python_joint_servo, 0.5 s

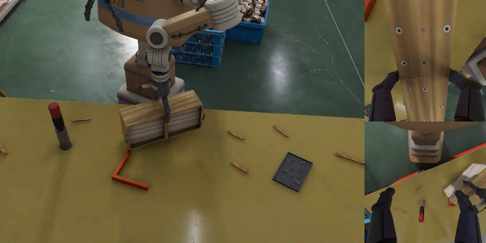R joints 139 -11 -92 84 -84 47 97, 284 9 1133, 0 0 -100, 0 100 0, 126, tips 0 -74 146, 0 74 147. L joints 114 39 -123 115 -66 7 -144, 359 287 900, 1 0 -100, -61 -79 -1, 80, tips 0 46 146, 0 -51 147. Torso joints 491. Base. Camera 1164 809 1781, -63 -34 -70, -49 87 1
right.servo_j([2.424, -0.184, -1.598, 1.465, -1.459, 0.829, 1.686])
right.gripper.move(0.126)
right.move_thumb(0.000, -0.074, 0.146)
right.move_index(0.000, 0.074, 0.147)
left.servo_j([1.988, 0.677, -2.150, 2.015, -1.150, 0.129, -2.519])
left.gripper.move(0.080)
left.move_thumb(0.000, 0.046, 0.146)
left.move_index(0.000, -0.051, 0.147)
torso.move(0.491)
base.move(0.000, 0.000, 0.000)

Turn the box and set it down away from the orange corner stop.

right.servo_j([2.424, -0.185, -1.598, 1.463, -1.458, 0.828, 1.686])
left.servo_j([1.973, 0.561, -2.095, 2.200, -1.131, 0.072, -2.638])
left.gripper.move(0.065)
left.move_thumb(0.000, 0.013, 0.139)
left.move_index(0.000, -0.001, 0.136)
